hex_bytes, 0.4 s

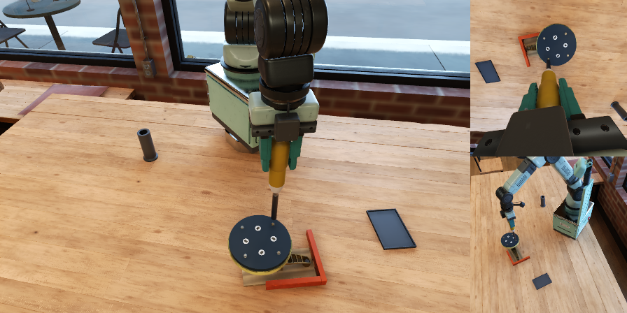R 60 355 380, 0 100 0, -100 0 -7, 35. Camera 667, -3 67 74, 100 4 0

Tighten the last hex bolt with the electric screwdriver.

7F08018B081A80D800FFF
